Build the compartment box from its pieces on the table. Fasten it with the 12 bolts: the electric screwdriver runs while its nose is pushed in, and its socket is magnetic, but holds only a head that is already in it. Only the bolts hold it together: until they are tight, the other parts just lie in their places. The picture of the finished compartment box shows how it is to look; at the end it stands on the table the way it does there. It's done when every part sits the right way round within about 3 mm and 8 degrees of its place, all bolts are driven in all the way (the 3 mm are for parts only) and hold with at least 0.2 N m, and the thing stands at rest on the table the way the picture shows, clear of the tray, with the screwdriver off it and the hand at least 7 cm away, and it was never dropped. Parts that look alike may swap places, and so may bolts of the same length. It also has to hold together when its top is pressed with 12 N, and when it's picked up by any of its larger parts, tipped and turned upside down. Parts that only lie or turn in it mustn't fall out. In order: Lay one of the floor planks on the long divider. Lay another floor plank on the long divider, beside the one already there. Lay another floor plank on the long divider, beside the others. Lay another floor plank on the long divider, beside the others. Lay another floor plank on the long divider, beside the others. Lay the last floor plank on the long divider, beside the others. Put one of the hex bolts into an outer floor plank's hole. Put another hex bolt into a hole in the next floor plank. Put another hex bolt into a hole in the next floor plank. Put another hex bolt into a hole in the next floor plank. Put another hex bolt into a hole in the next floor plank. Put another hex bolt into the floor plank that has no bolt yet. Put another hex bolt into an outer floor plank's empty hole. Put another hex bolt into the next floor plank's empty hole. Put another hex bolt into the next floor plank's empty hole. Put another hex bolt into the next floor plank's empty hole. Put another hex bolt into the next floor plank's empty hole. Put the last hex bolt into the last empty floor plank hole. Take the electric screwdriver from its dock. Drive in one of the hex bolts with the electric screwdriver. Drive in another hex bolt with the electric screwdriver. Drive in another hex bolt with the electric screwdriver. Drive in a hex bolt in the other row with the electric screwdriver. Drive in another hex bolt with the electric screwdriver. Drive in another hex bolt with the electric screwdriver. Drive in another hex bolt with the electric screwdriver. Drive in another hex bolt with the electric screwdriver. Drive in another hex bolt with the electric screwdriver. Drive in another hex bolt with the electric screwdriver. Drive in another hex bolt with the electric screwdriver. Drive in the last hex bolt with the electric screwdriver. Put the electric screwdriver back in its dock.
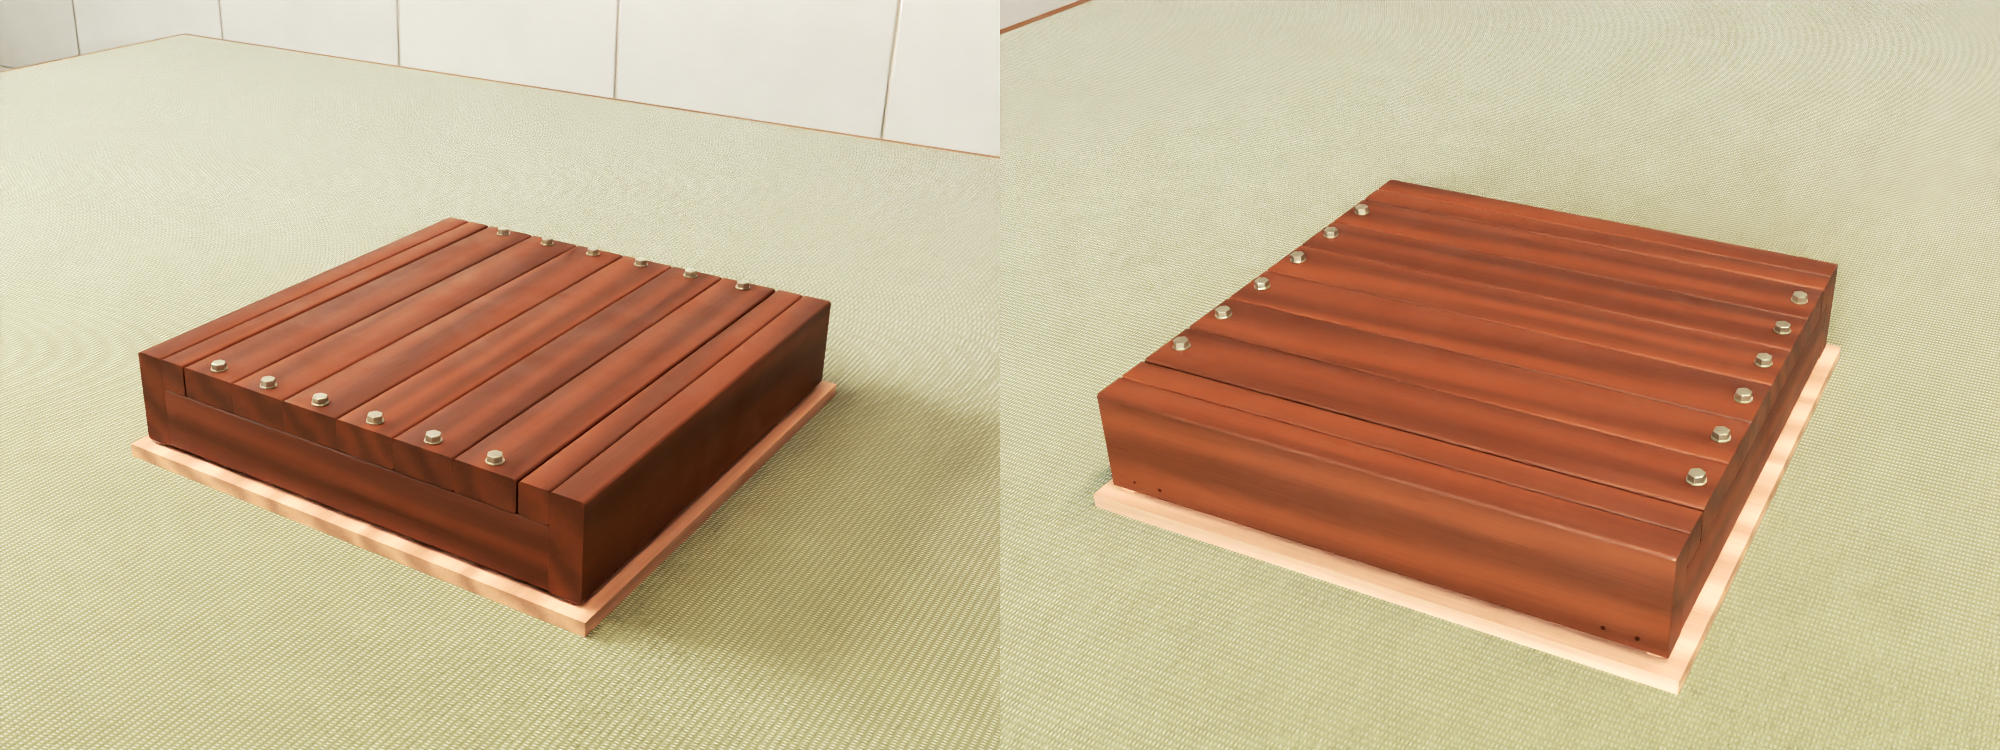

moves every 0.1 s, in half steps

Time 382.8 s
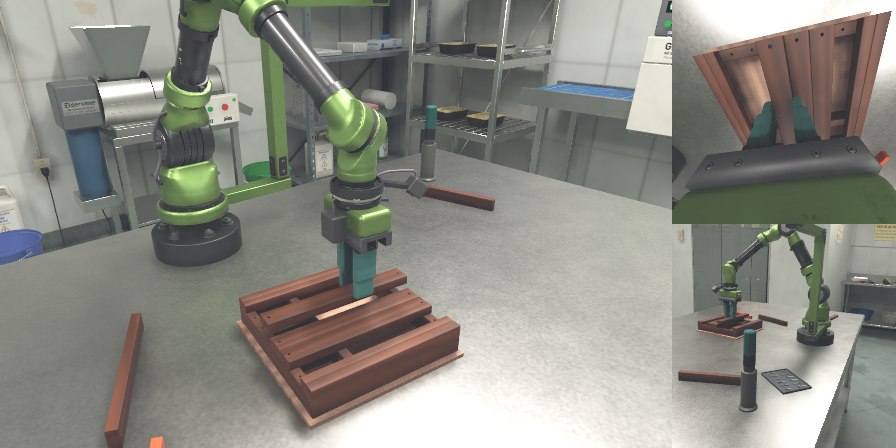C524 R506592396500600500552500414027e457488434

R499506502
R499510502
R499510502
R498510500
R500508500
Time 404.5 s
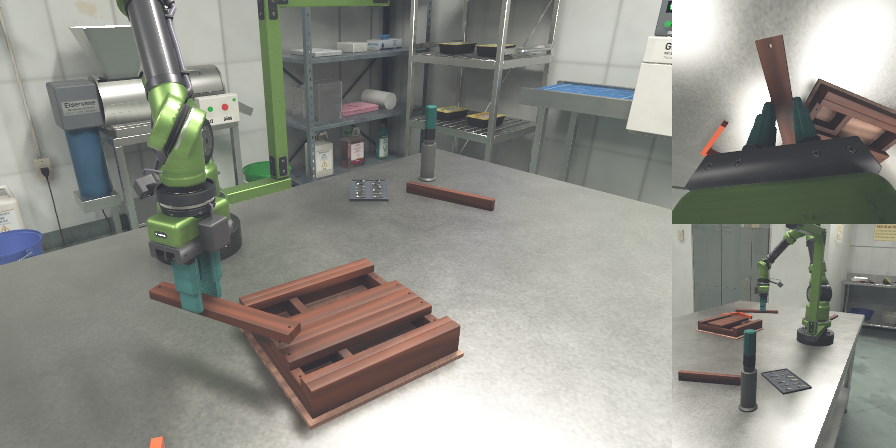C524 R458588384499600500538500593027e430482438

R601488530501418498500
R600494532501418498500
R596500531500420500500
R589508531500424500500e515514468
R576516527500434498500
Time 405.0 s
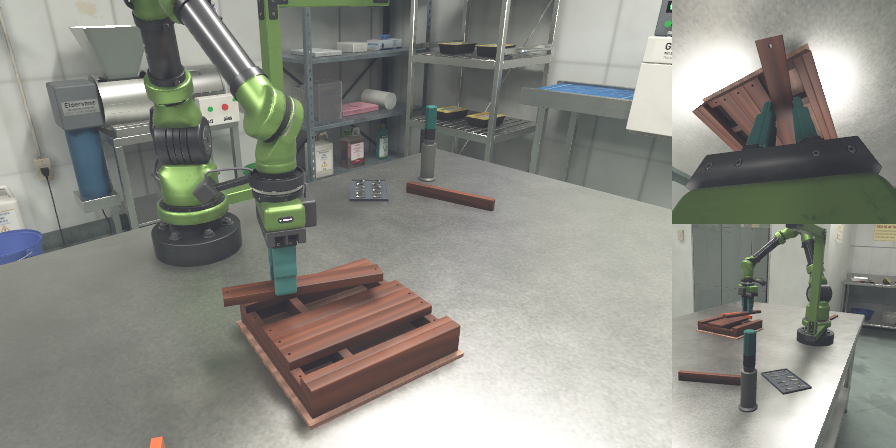C524 R483588392499600500466499594027e435484433

R556522520500452498500
R538522512500470498500
R518518506500486500500
R507512503
R500506500
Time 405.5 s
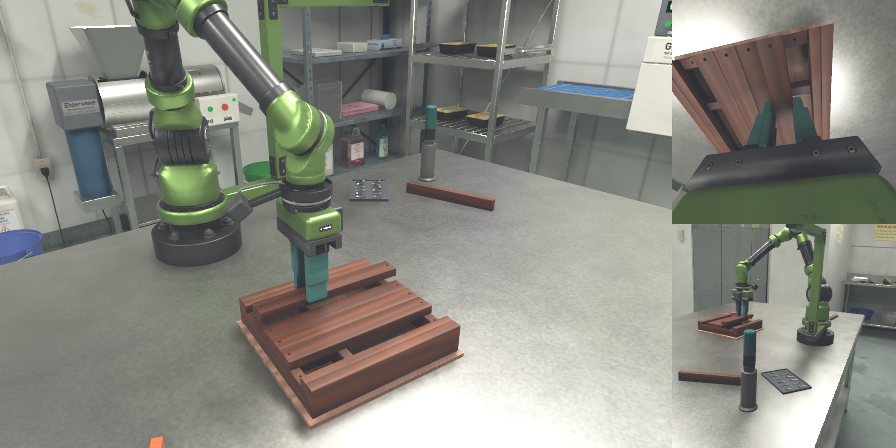C524 R490593394500600500448500586027e439487428

hold
hold
R500500500
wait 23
R500502500
R499504502
R499506502
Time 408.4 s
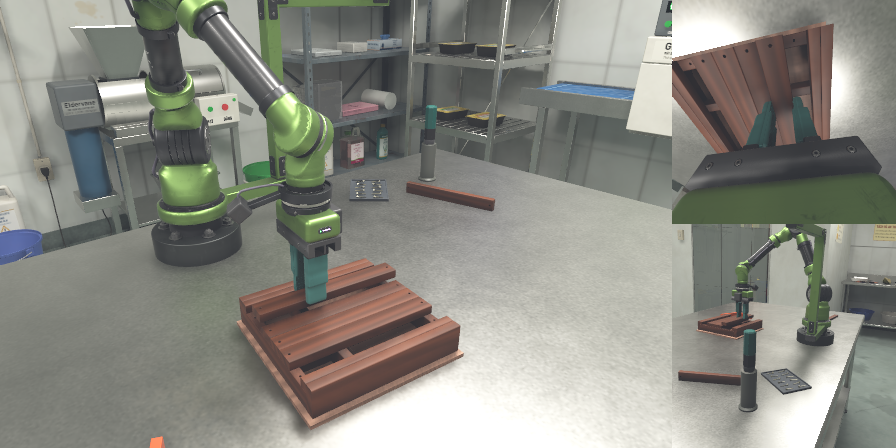C524 R490593395499600500449500586027e439487427

R500508502
R500510502
R500510502
R500508500
R501506498
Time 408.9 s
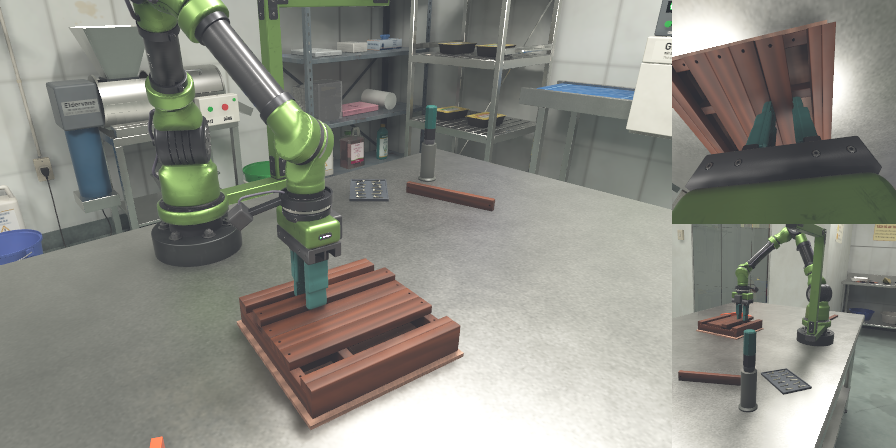C524 R490596395499600500449500586027e439488426

R501504498
R501504496
hold
R501502498
hold
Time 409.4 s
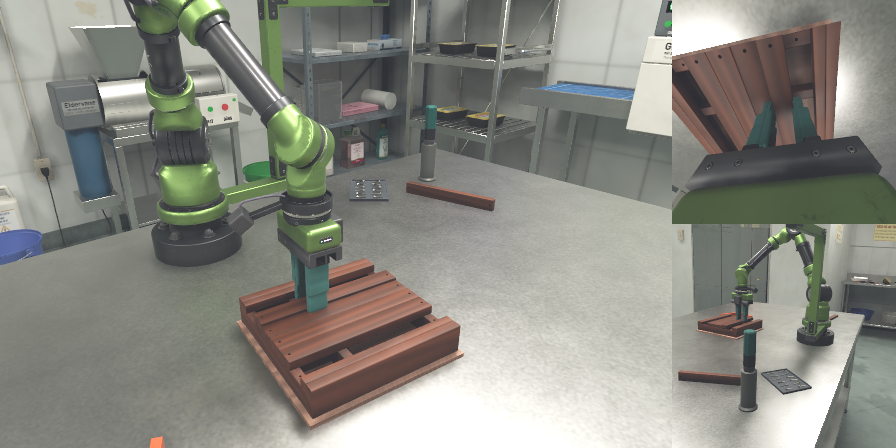C524 R490597394500600500448500586027e440488425

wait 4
R500500498500500500514
R500500498500500500509
hold
R500500500
hold
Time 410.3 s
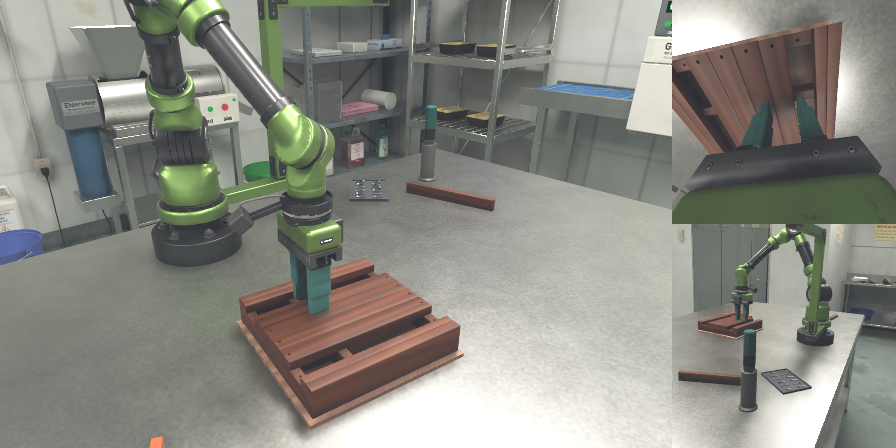C524 R490596394500600500448500586036e440489425

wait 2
R500496500
R500490500
R500482500500500500505
R500478500
R500476500
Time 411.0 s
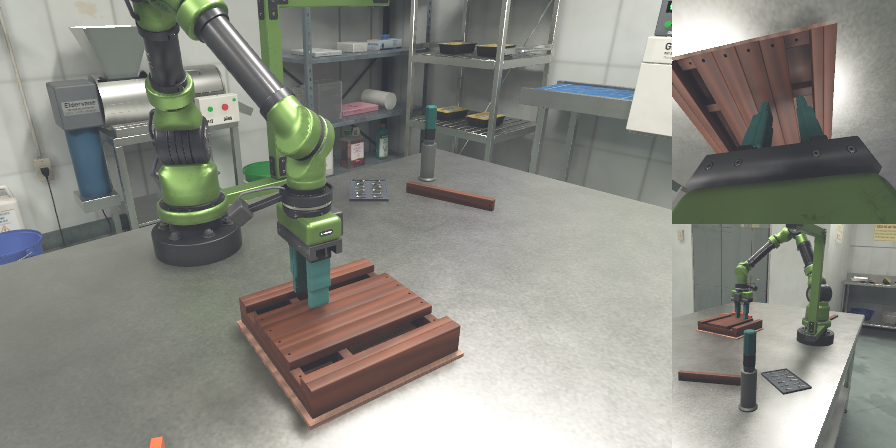C524 R490593394500600500448500586036e439487427

R500478500
R500482500
R500486500
hold
hold
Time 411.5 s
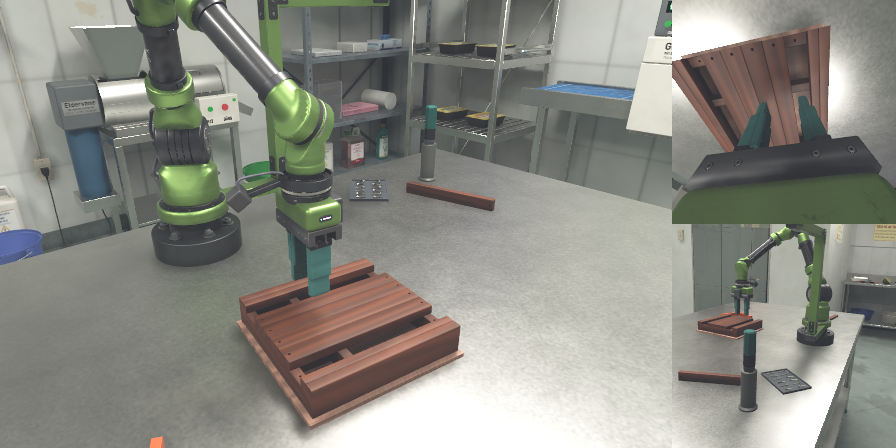C524 R490589394499600500448500586041e438486430

hold
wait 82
R497500497500504500500
R488500491500510500500
R473500480500522500505
R454500470500534500500
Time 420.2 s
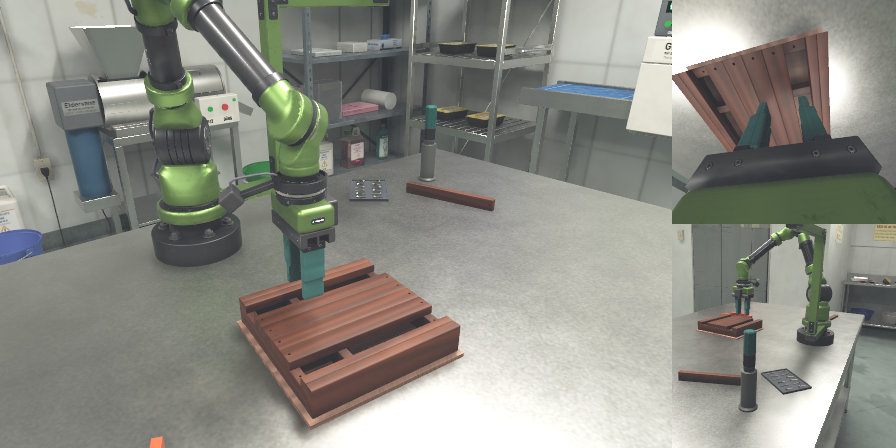C524 R487589392500600500455499589041e437486430

R439500459500546500500
R425502452500556500500
R416502448500562500500
R412504451500562500500
R411504453500560500500
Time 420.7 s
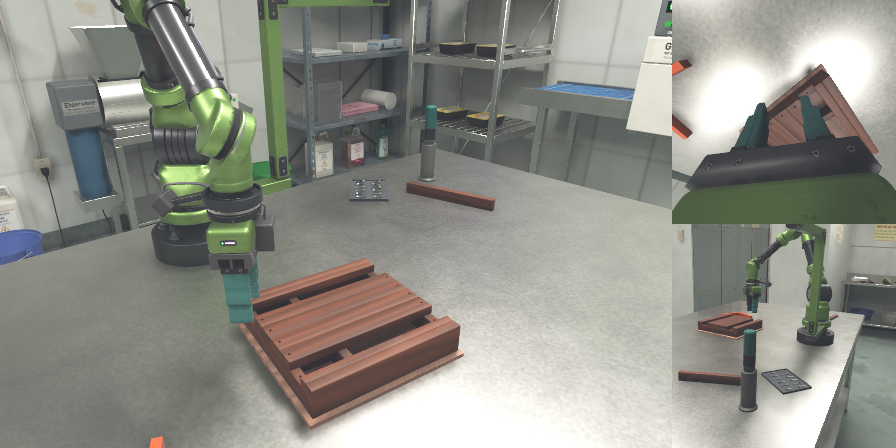C524 R467589380500600501504499600046e432485430

R408502458500560500500
R405502463500560500500
R404504465499558502500
R402504469500558502500
R401502474500558500500
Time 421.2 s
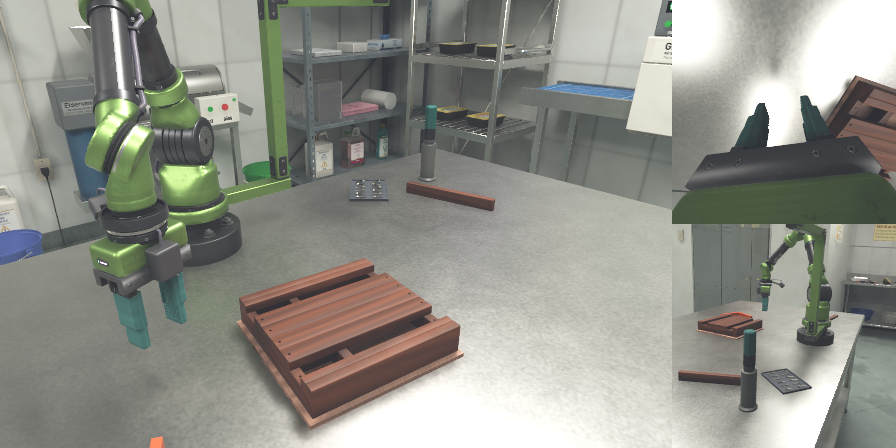C524 R442590370500600501556499583046e426486429

R403502480500558500500
R401502482500556500500
R400502486500556502500e492504494
R399502491499554502500
R400500495498554500500e490506492
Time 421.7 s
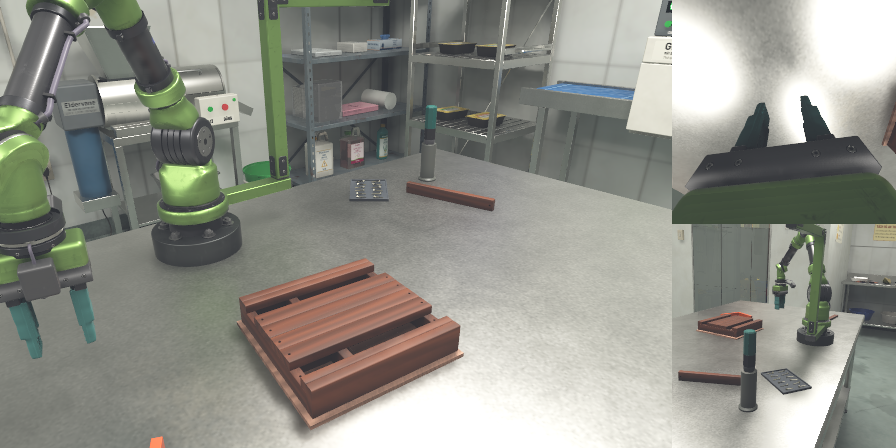C524 R416591365500600500590500544046e421487428

R397502499500554500500
R398502503500554500500e488512484
R399502505500554500500
R401500509500554500500e489514480
R399500515500554502500e491516479
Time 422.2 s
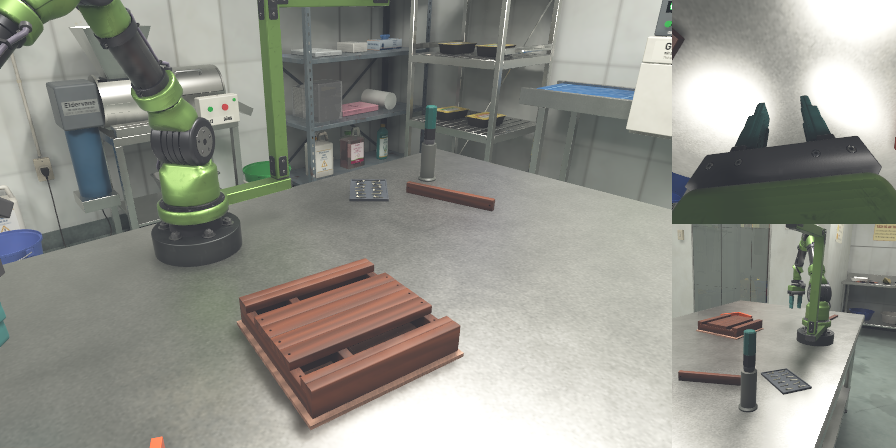C524 R388591366501600500600499494046e417490424

R402502521500552502500e493518477
R401502523500554500500
R404500527500554500500e482522475
R402500531500552502500e483526473
R405502532500552502500e484532467
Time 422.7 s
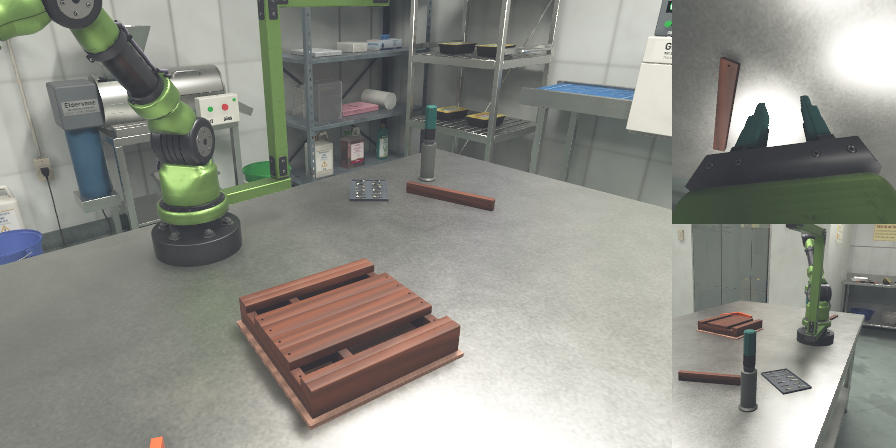C524 R362591373501600500585500448046e413496417

R404502539500552500500e478536468
R411502541500550500500e476538469
R419502539500546502500e477540471
R434502532500538502500e481538472
R454502521498526500500e486532476
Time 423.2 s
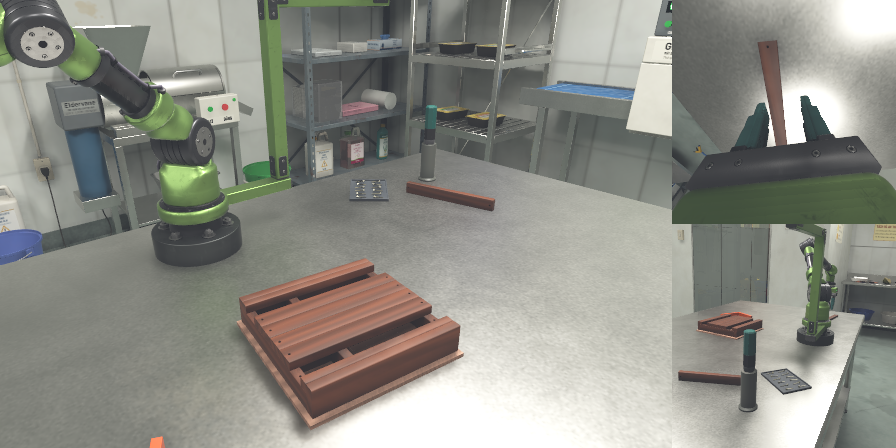C524 R340592383500600501555500416046e407506409

R472502513498516500500
R487500505
hold
hold
hold
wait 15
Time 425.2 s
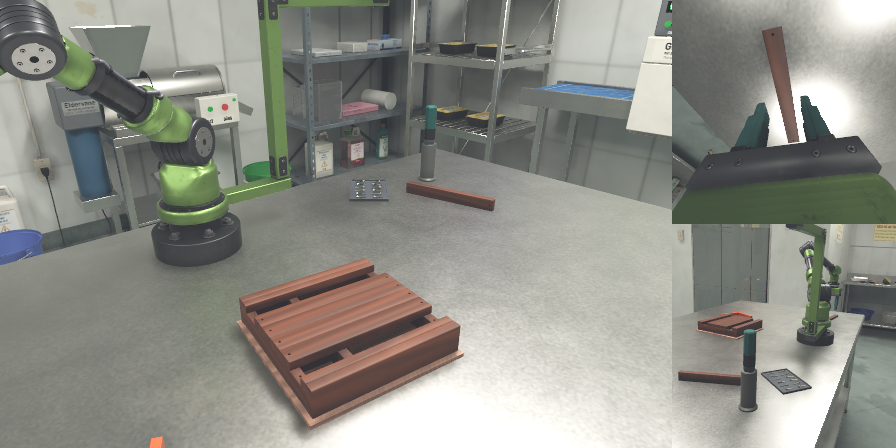C524 R336592384500600500549500413046e406508407

R500504502
R502512501
R505524503500500500493e504512489
R507534504
R509540504500500500490
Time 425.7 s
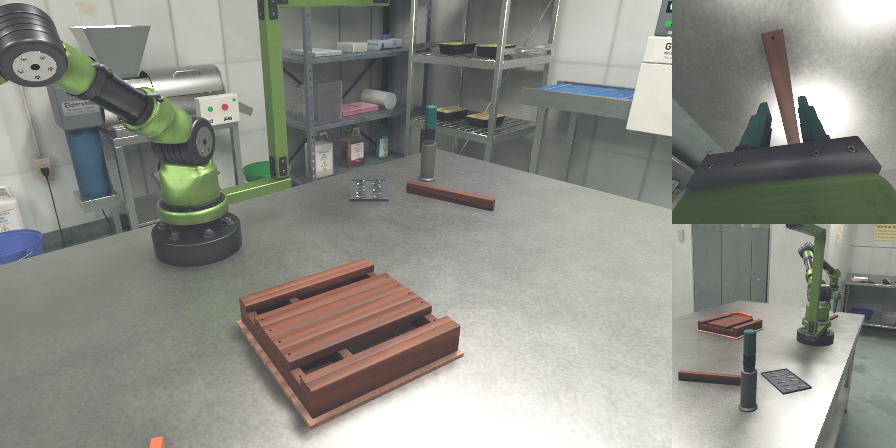C524 R337598385500600500549500413036e406510406

R509544504
R507542503
R505532503
R504520501
R502510500
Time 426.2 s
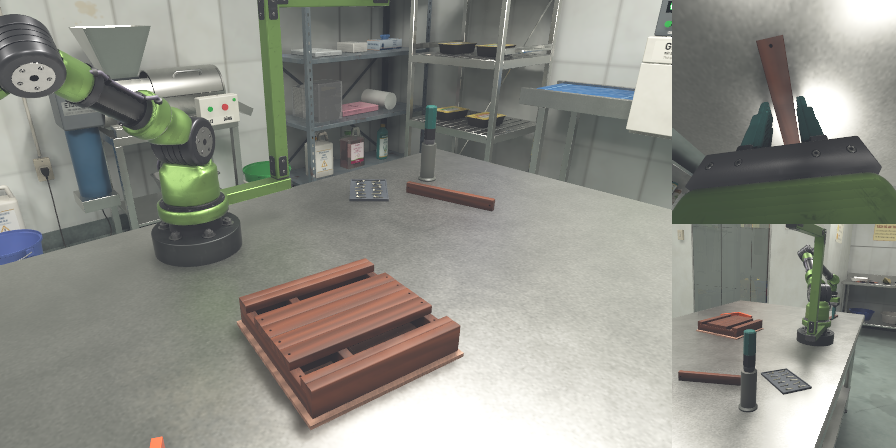C524 R339606386500600500549500413036e406513404

hold
R500502500
R500500500500500500465
hold
R500500500
hold
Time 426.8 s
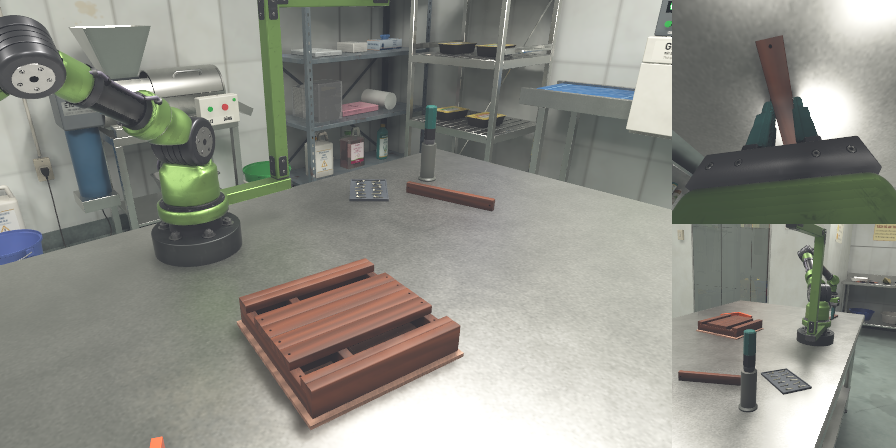C524 R339606386500600500549500413027e406513404

hold
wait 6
R500492500
R500484500
R510474498500496500500
R521468495500488500500
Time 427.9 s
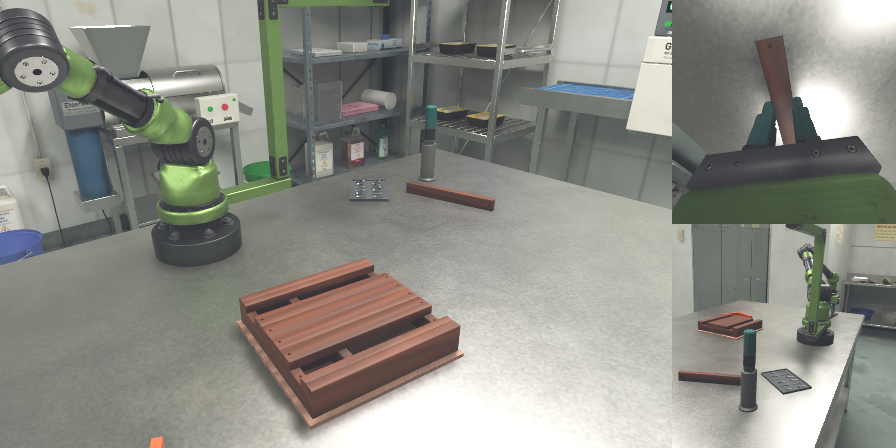C524 R341602385500600500551500414027e407511404

R542466488500476500500
R562470484500464500500
R579476479502452500500
R591482477502446500500
R599484477500444500500
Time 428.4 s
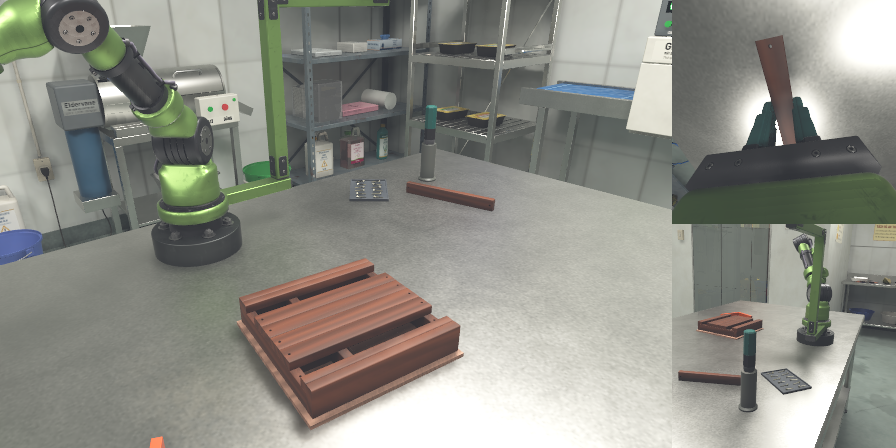C524 R360596380500600500580500440027e419501410

R600486479500442500500
R599488483500442500500
R600490487502442500500e545470535
R601492491501442498500
R600492495500442498500
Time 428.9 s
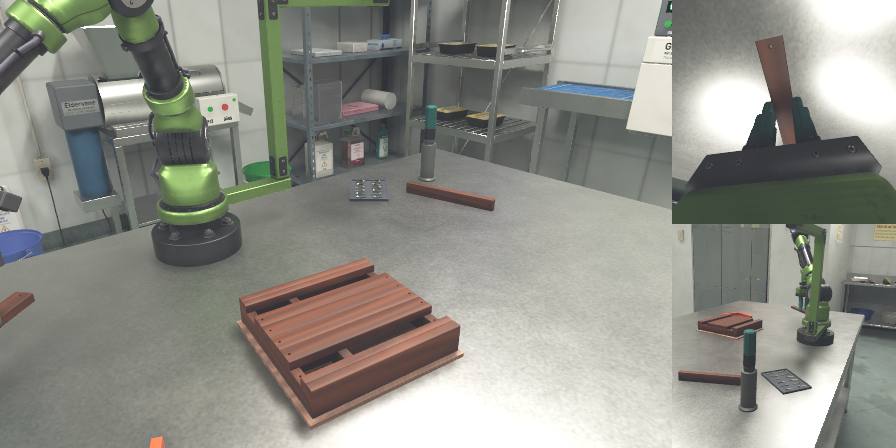C524 R386593377500600500600500490027e431491420

R600492499500442500500
R600492499500442500500
R601492503500442500500
R602492507500442500500
R603492509502442500500
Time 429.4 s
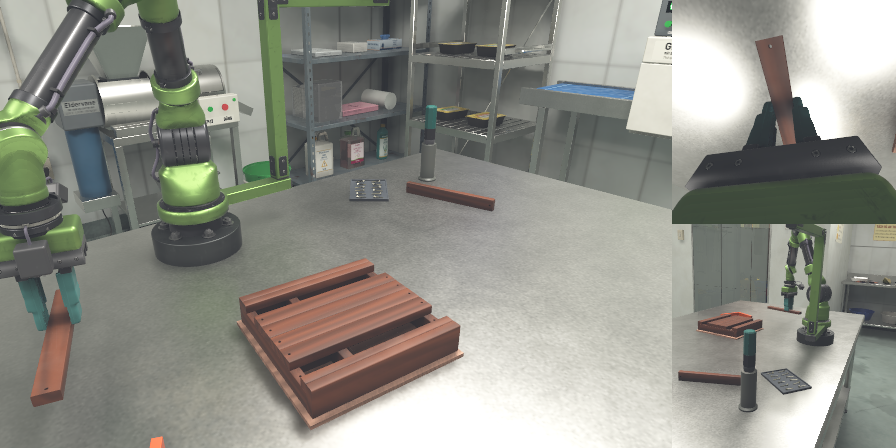C524 R414591378499600500590501543027e438485432

R601492511501442498500
R600494514500442498500
R599494518500440500500
R599494520500438500500
R600494522500438500500
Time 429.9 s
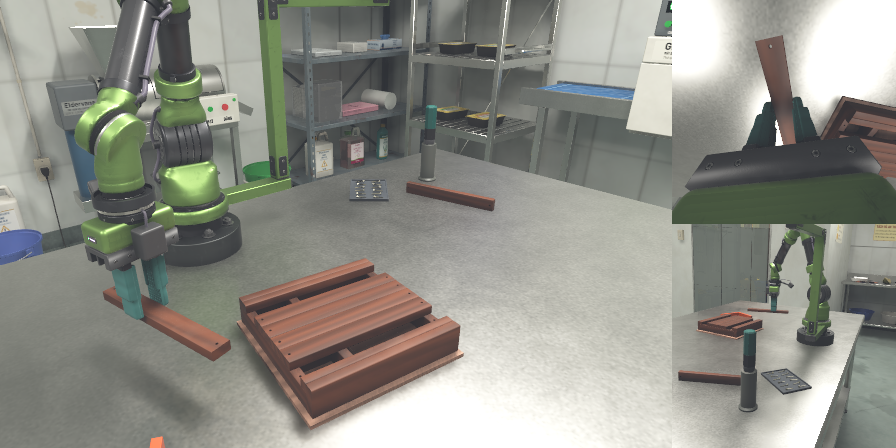C524 R440589382499600500553500585027e441481441

R599494526502440500500
R598494531501438498500
R596496533500436498500
R596496535500436500500
R595496539500436500500
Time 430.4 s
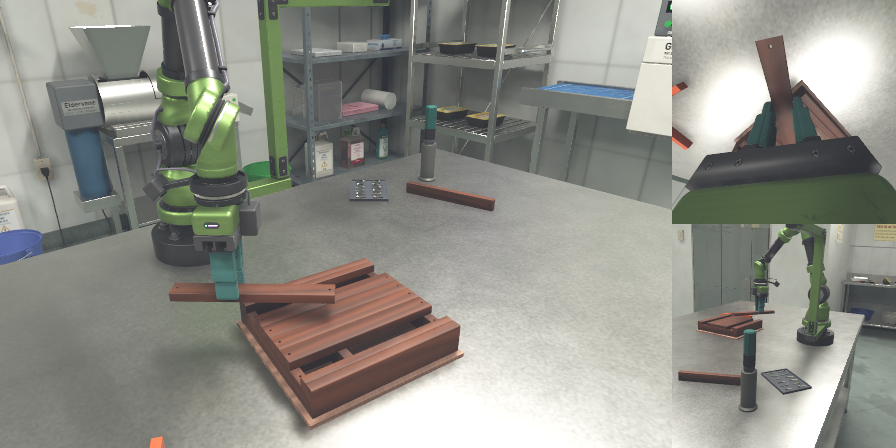C524 R466588391499600500498500600027e443481446

R594500542500434498500
R585504540500438498500
R574510534502446500500
R553514527502460500500
R537518518500474500500
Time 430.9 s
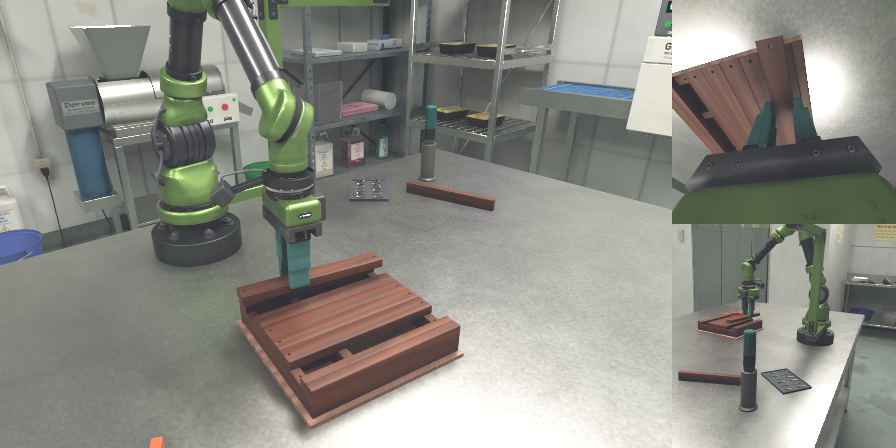C524 R485590400499600500452499588027e449482446

R518516508500486498500e518506498
R505514503
hold
R500502500
hold
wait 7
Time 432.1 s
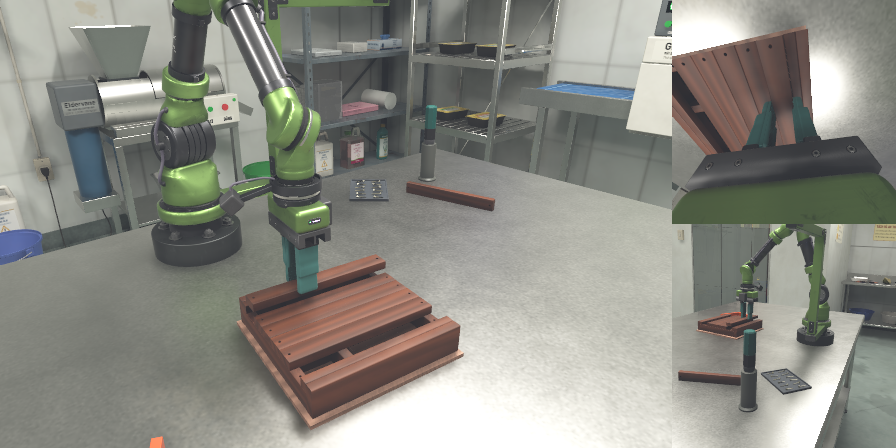C524 R486593400500600500448500586027e451482446

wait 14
R500500500498500499500
R500500498493500496500
R500502500488500493500
R500502500486500491500
R500504500488500493500
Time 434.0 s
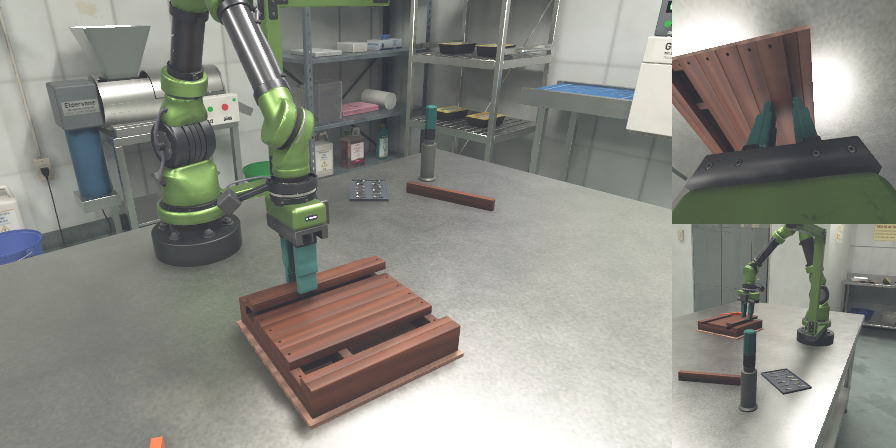C524 R486593400505600492448509585027e449481448

R500504500493500496500
R498504500
R499502502
R499502502
R499502502
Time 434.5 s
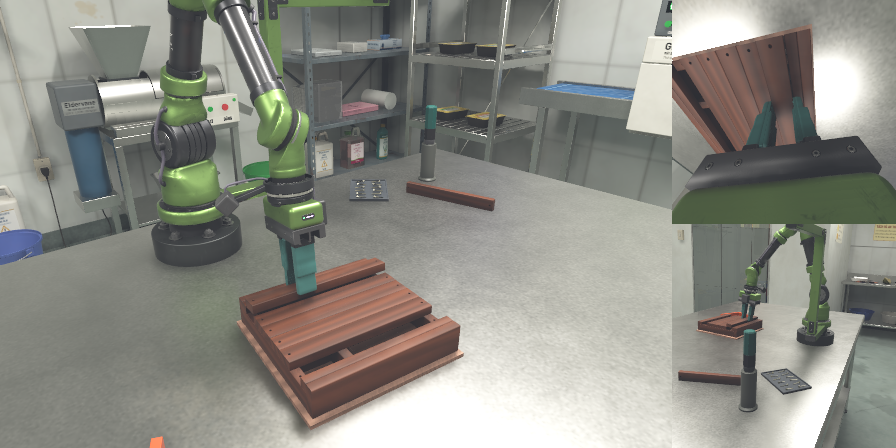C524 R486594401507599489449513585027e448481449

R499502502502500501500
R500500500505500503500
R500500500509500504500
R500502500512500506500
R500504500510502506500
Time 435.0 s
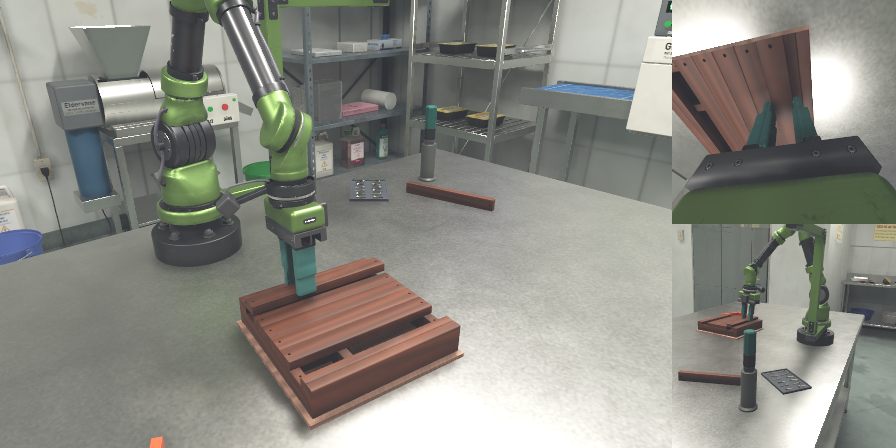C524 R486594401504600495448506585027e450482447

R500504500510502506500
R500504500507500504500
R500506500505500503500
R500506498
R501506498
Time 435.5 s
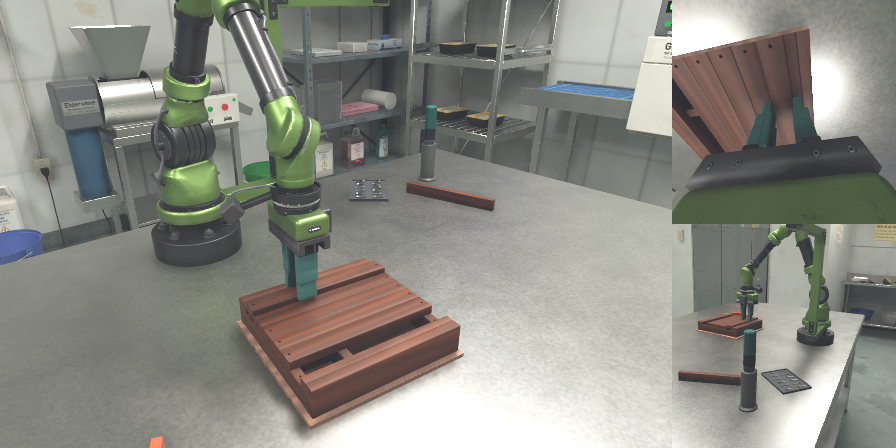C524 R486596400500600500448500586027e453483444

R501504498
R502502500502500500500
hold
R500500500500500500500
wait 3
R500500500500500500514
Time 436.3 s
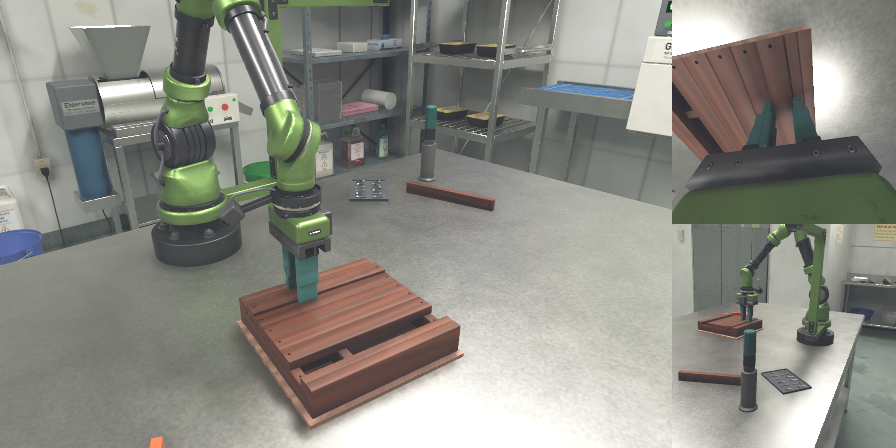C524 R486596400500600501448499586027e453484443

R500500500500500500509
hold
hold
R500498500
R500494500
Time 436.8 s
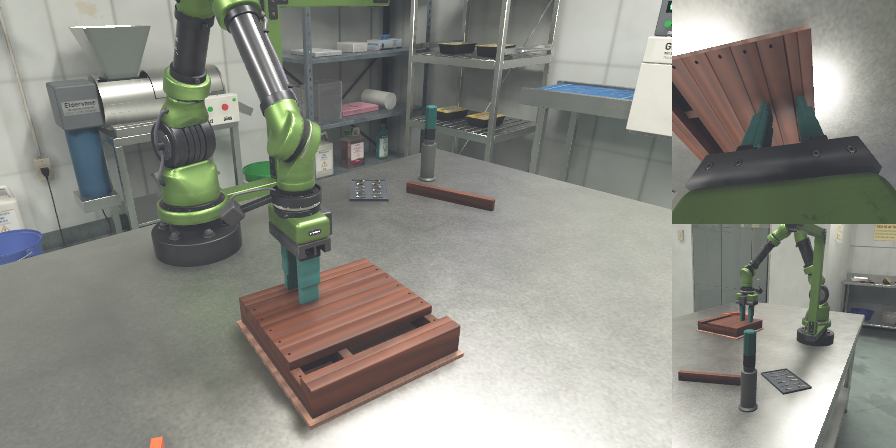C524 R486596400500600501448499586036e453484443

R500488500
R500480500
R500476500500500500505
R500476500
R500480500
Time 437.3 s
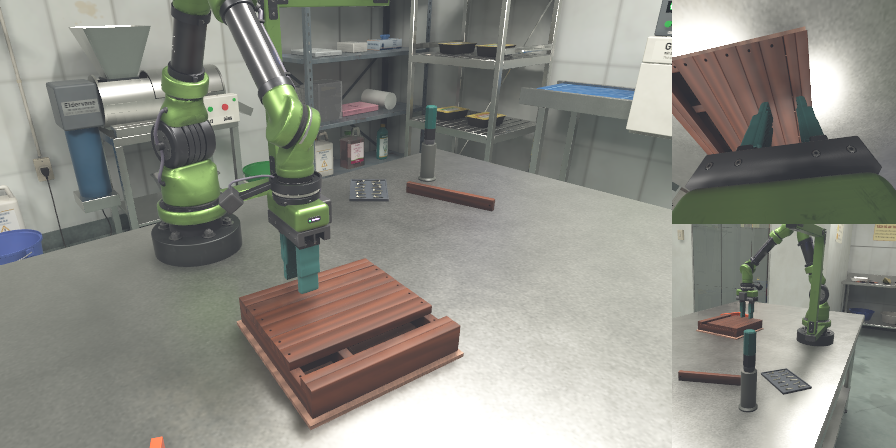C524 R486591400500600501448499586036e450482446

R500486500
R500492500
hold
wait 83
R500500500500500500503
R506500509500502500500
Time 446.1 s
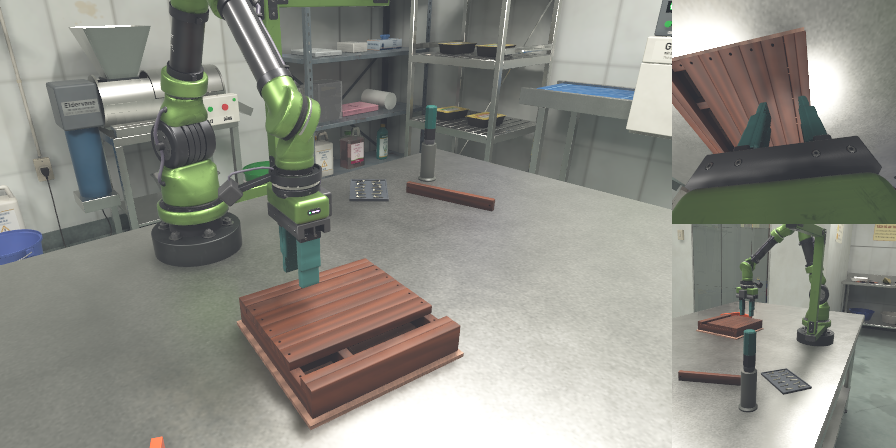C524 R486589400500600501448499586041e449482447

R515500519500506500492
R531502536500512500500
R543502554500516500481
R555504569500522500500
R563504578500524500479
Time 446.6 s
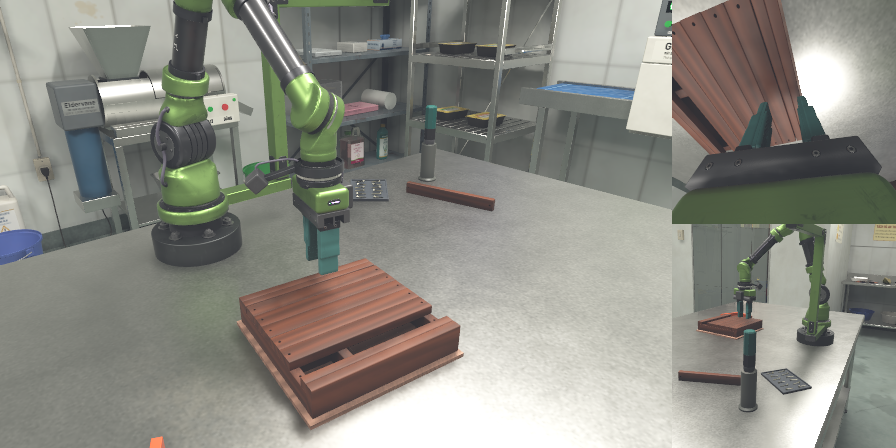C524 R495590411500600500459499591031e451481450

R566504581500526500500
R566502581500526500500
R562502582500524500500
R561504584500524500500
R561504586501526498500
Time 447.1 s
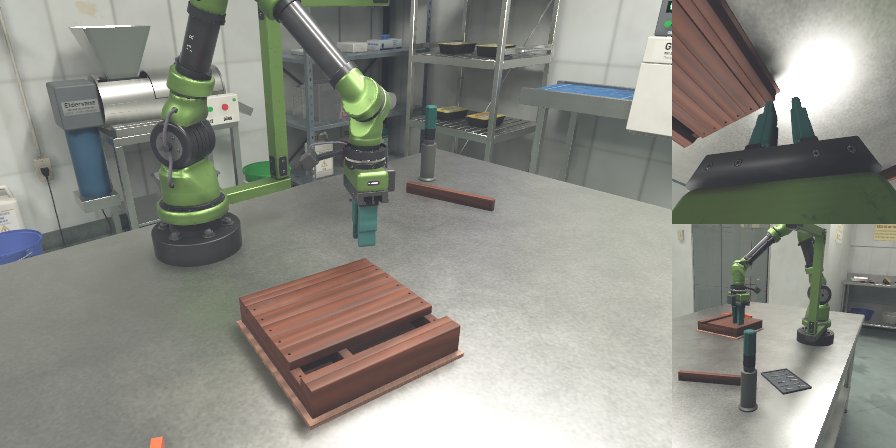C524 R512591433499600500481500598023e458483456

R559504587501526498500
R557504587500524500500
R556504590500524500500
R555506588502524500500
R553506588502524500500
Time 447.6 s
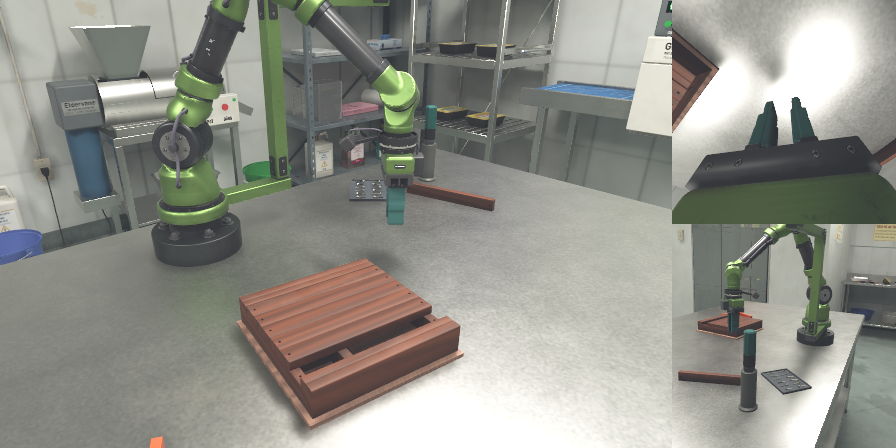C524 R528592457500600500504500600023e467486463

R551506589500524500500e537522526
R550504589500524500500e536524514
R550504591500524498500e539526507
R548506593500522498500e543530506
R547506596502522500500e545536510
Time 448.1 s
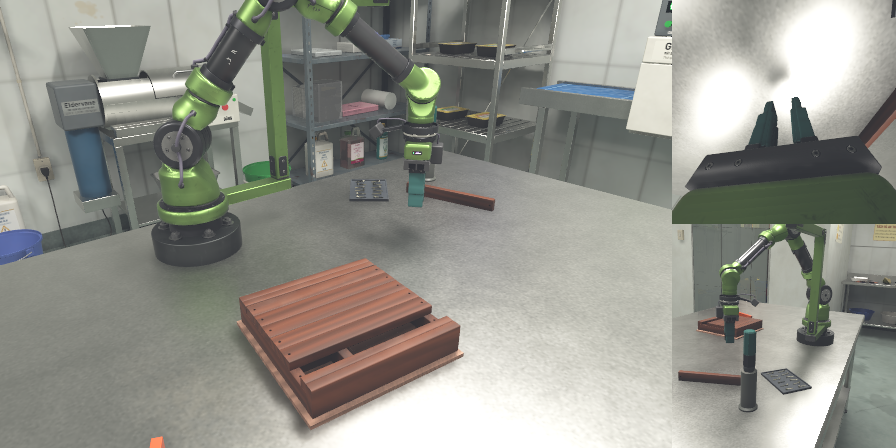C524 R541593481500600500525501597023e478493467

R549504595502524500500e548542511
R547504596500524500500e549546515
R545504596500524498500e550552519
R543504597500524498500e547558524
R541502595502522500500e546564528
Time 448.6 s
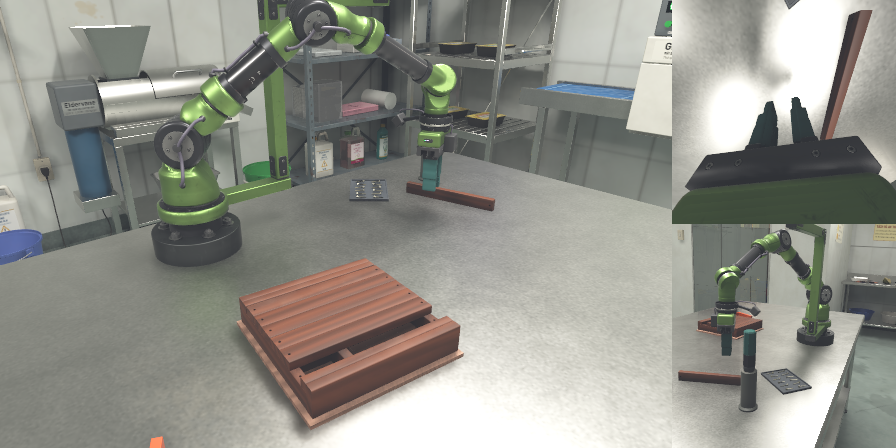C524 R553594507500600499546501589023e491507472

R535504588502520500500e539564534
R531504579500520498500e531562538
R523504562500514498500
R516502541502510500500e516540523
R509500521
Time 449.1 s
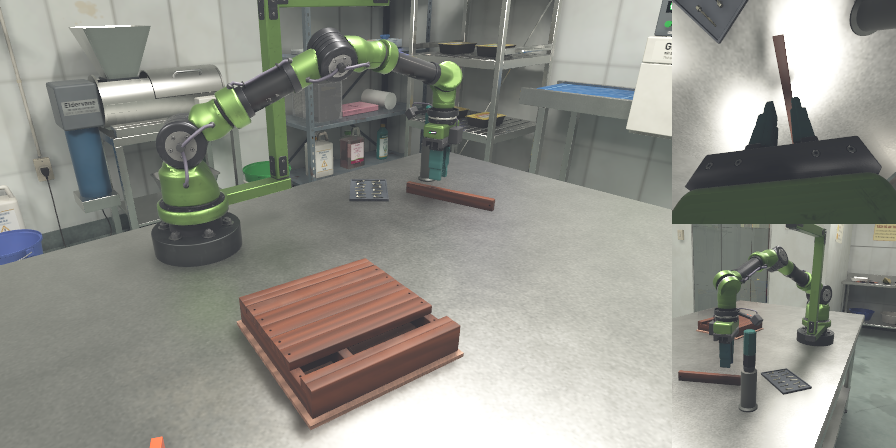C524 R560595525500600500559500581023e498521481

hold
hold
hold
hold
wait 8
R500504500
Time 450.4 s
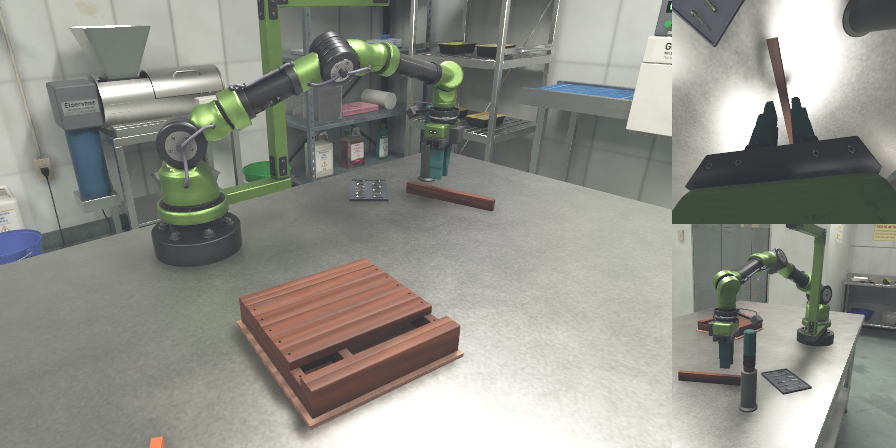C524 R561595526500600500559500581023e499522481

R500512500
R500520500e508514492
R500528500
R498532499e511520487
R498528499
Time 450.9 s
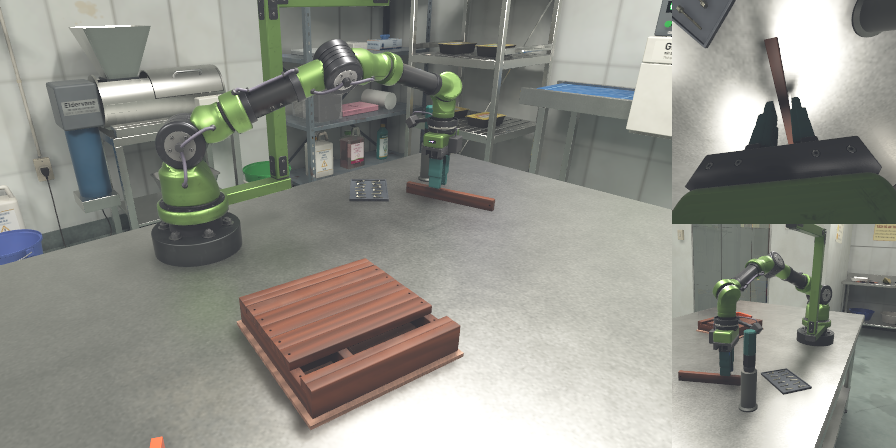C524 R561601526500600500559500581023e501526479

R499520496e507514488
R497512497
R494508493
R491504490
R491502490500500500504
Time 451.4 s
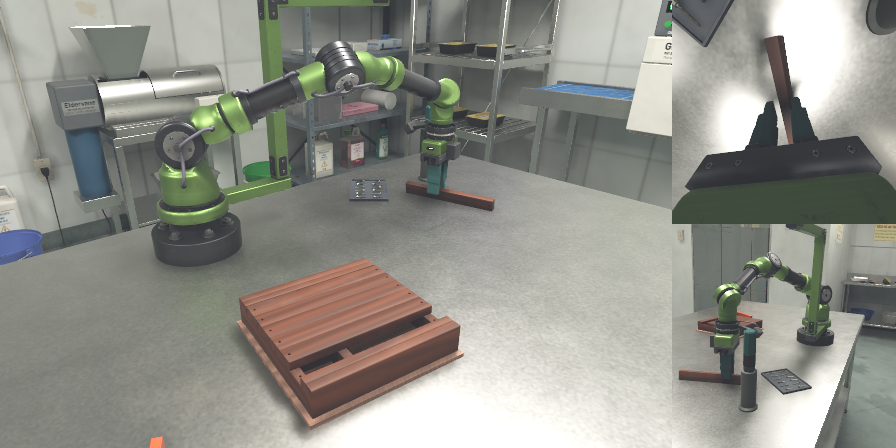C524 R559604524500600500559500581023e502526476

R494502491
R494502491500500500506
R496502493
R497504497500500500505
R498504499
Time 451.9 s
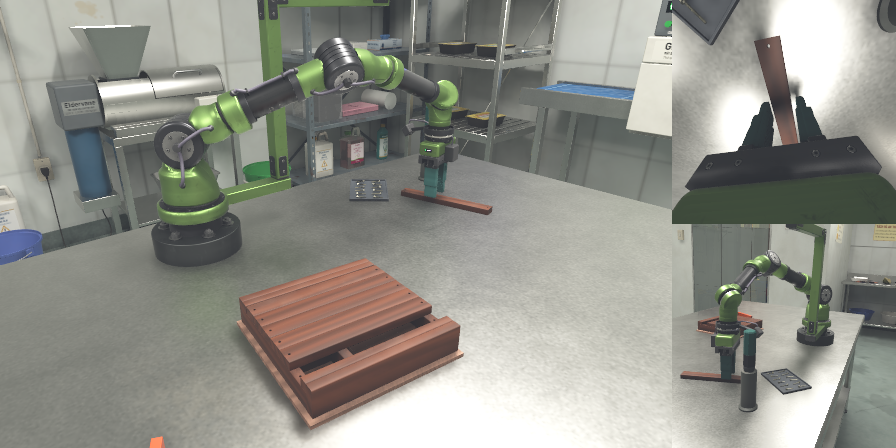C524 R558605522500600501559500581034e501525474

R497504497500500500505
R497504497
R500504498
hold
R500502500
hold
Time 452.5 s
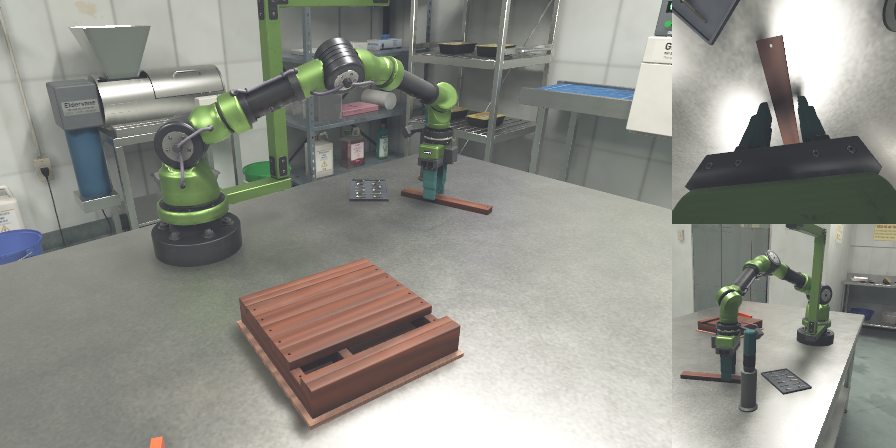C524 R558606522500600501559500581039e501525473

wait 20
R500502500500500500497
hold
R500502500498500500507
R500502500
R500504500500500500500
